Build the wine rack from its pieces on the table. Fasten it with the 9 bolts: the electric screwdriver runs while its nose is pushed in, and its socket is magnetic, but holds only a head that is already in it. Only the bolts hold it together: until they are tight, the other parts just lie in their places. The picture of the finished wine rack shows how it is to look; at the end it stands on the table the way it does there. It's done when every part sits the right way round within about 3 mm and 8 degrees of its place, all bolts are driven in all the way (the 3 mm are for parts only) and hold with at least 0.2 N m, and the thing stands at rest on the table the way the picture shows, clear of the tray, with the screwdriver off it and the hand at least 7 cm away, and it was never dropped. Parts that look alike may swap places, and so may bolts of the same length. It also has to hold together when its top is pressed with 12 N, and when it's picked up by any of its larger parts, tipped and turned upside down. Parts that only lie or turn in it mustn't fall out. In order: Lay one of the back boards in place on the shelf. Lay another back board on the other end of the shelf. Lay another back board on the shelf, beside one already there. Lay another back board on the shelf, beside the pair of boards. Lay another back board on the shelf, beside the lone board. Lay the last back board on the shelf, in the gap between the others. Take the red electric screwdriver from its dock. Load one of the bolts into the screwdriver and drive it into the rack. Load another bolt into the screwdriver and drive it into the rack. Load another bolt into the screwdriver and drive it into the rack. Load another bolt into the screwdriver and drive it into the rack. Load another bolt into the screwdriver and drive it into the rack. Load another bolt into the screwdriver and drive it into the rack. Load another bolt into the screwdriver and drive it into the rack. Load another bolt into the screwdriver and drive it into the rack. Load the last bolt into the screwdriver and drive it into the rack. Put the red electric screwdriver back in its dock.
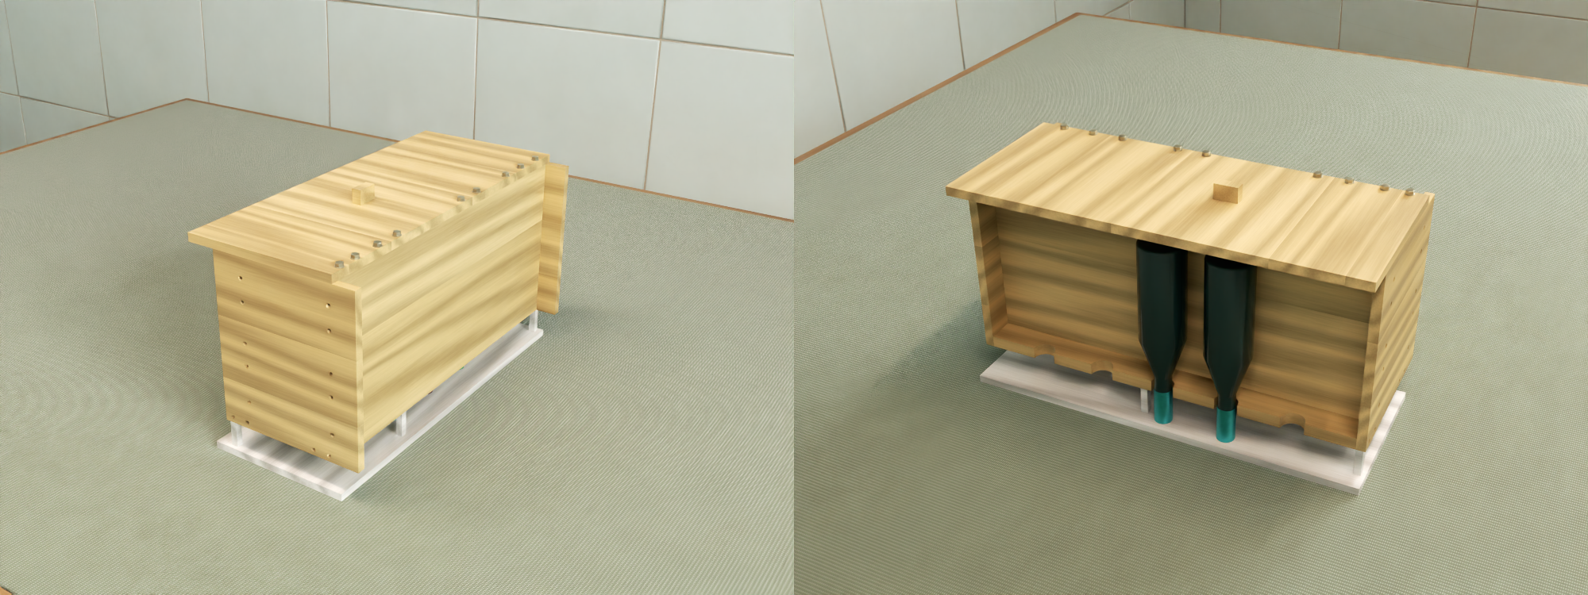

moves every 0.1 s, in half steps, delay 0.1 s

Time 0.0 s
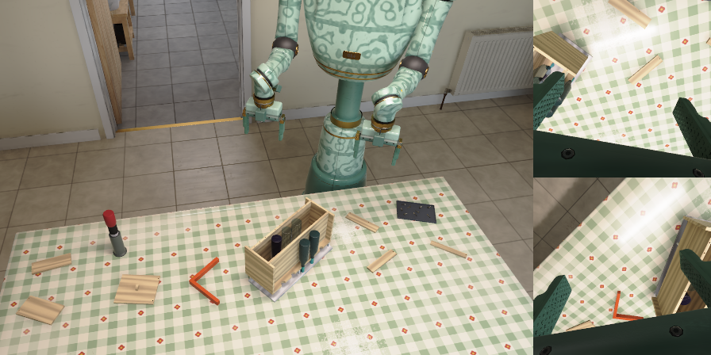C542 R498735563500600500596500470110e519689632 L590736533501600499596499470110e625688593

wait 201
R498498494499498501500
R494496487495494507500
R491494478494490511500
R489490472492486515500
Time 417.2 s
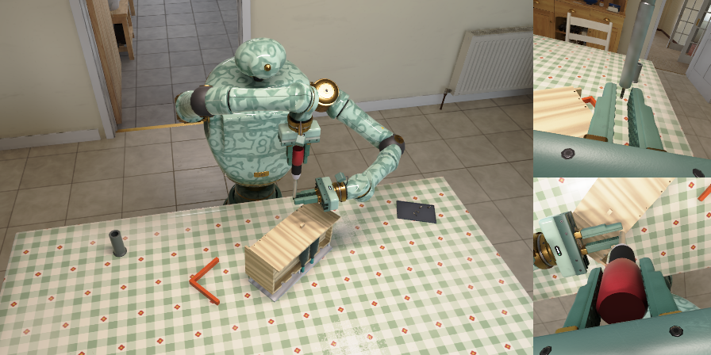C542 R527719508500600500402500481036e458682532 L523755509402508484484499599014e617758578

L522504507
R494508502 L531506508
R482524500 L529506509
R468546497 L535506512516498500504
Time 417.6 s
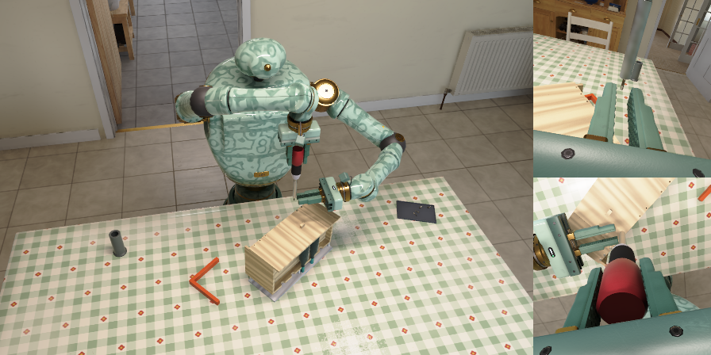C542 R526721509500600499402500481036e455683530 L528756510402508484484499599014e619758582

R458566495 L550506520543496497500
R460574498 L565506528564494494500
R467568499 L573508531574490493500e534436542
R479552500 L573508531577486493500
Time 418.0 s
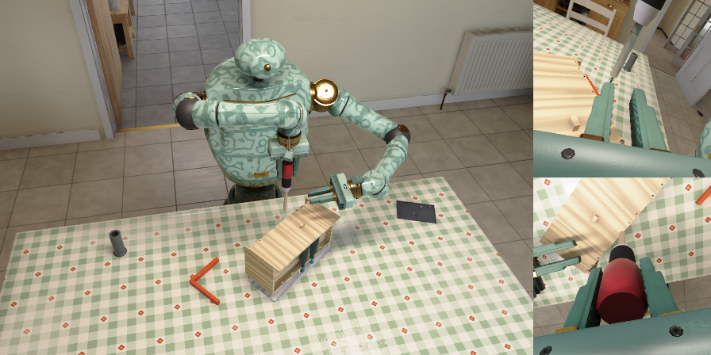C542 R517737507501600499402501481036e444691523 L542758514403519484478460589018e626748590

R490534501 L572508530577482493500
R499518501 L573512529578478492505
R501504501 L578514527578476492500
L578514527576474492500
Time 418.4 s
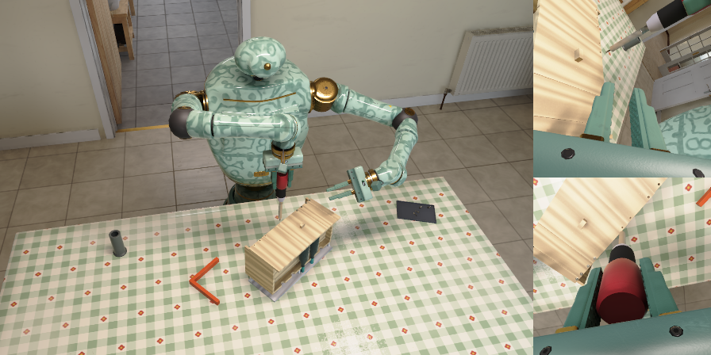C542 R516742507500600500402500481036e443693521 L558761518407534484463420548023e630738599

L578512527573472492500
L576510529571468490500
L575512530571464490500
L575512530570462492500
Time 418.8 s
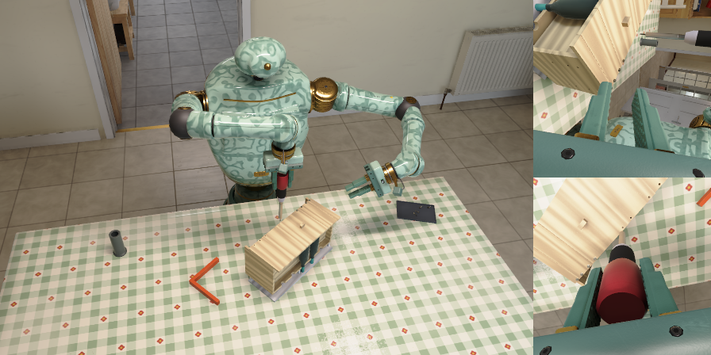C542 R516742507501600500402500481036e443693521 L575765523414548484453412491023e632733606

L576510529567460491506
R499498501 L576510526566456490504
L576508526564454488500
L578510527563452490500
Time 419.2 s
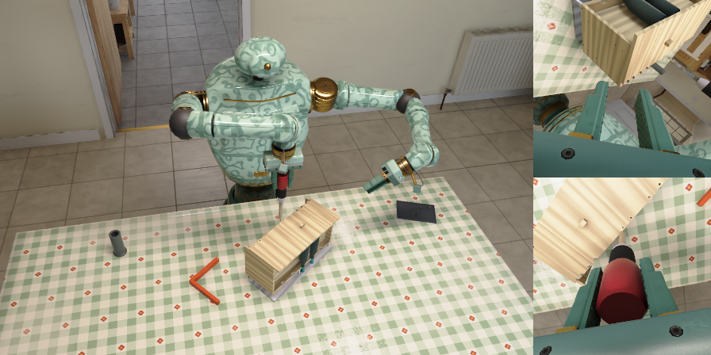C542 R516742507500600500402500481036e443693521 L591768528421560485458430443027e633730612

L576512529560450490500
L576512532559448488504
L576512532558444487500
L577514533555442486500
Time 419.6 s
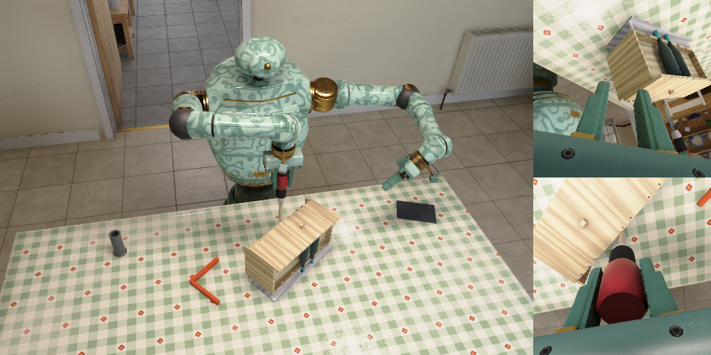C542 R516742507500600500402500481036e443693521 L608771535433573486483467407031e633728616

L576516532552440486500
L577518530549438486503
L579520529546438486500
L578524527542436484500
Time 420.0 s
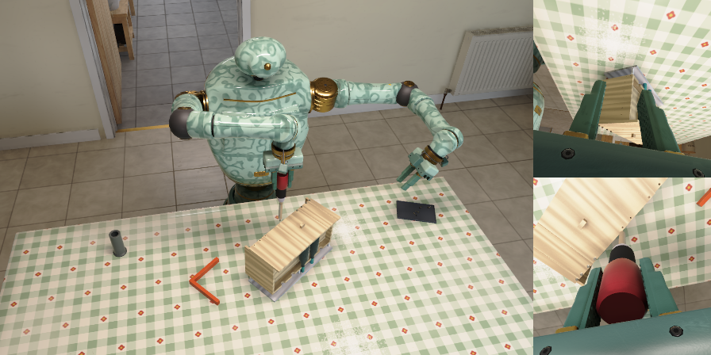C542 R516742507501600500402500481036e443693521 L626775543446583488527504404034e632727618

L575528527541434483500
L572536527538432483504
L568546525535430482500
L562556522532428482500
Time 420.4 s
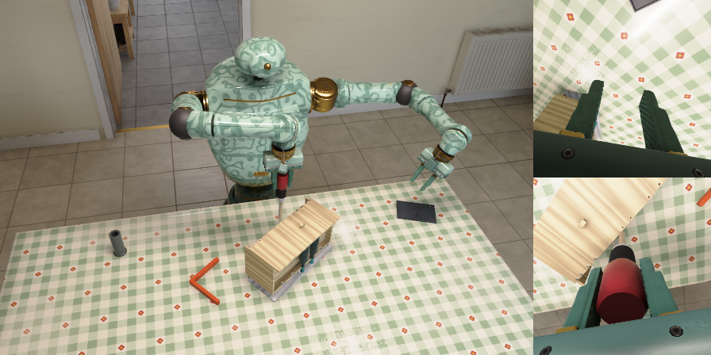C542 R516742507501600500402500481036e443693521 L643783550464593492575524439038e632727619

L553562520529428482500
L539570517527426482503
L524578509522426480500
L513582502518426481500
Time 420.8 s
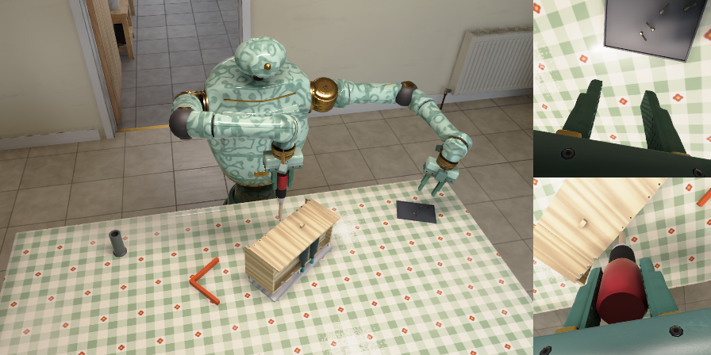C542 R516742507500600500402500481036e443693521 L652798555481598496598519493041e632729619

L507582499515424481500
L503562500511440482500
L500528500505470490500
L499504501500492497505
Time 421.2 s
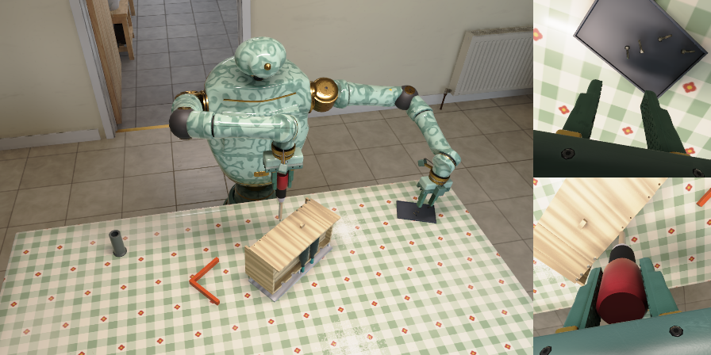C542 R516742507500600500402500481036e443693521 L652810555492600499594508533041e632731617

hold
L499500501500502500497e500508503
hold
L500498500
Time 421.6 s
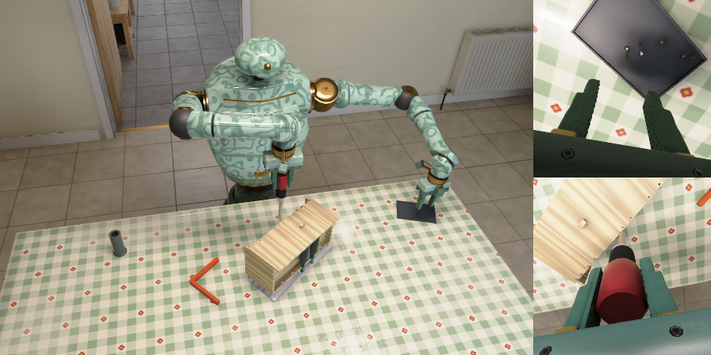C542 R516743507500600500402500481036e443694521 L652811555493600499594507534046e632732617

Le498508504
Re500498500
Le497514503
Re500494500
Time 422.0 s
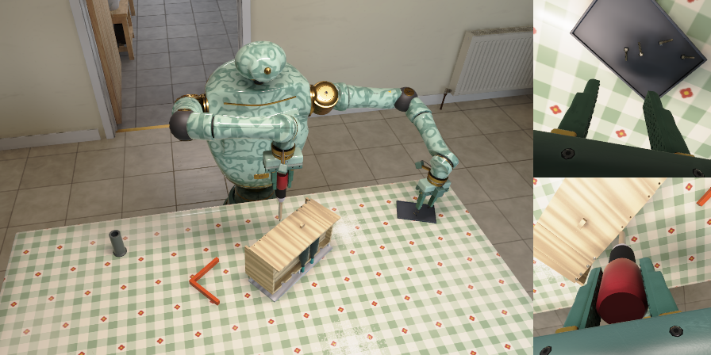C542 R516742507501600499402500481036e443694521 L652810554493600498594507534043e632733617

Le497522508
Le495520510
Le494530505
Le494526505
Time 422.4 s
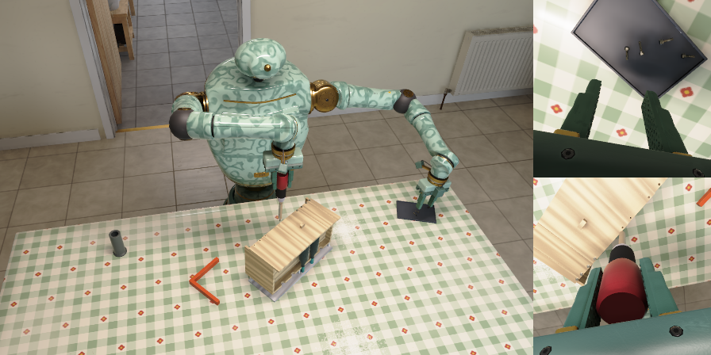C542 R516742507501600499402500481036e443694521 L652810555493600499594507533043e632737619

L500506500499494499504e494534505
L499532501503470492500
L501554501507446486500e489554502
L503552503505454488500e484562500
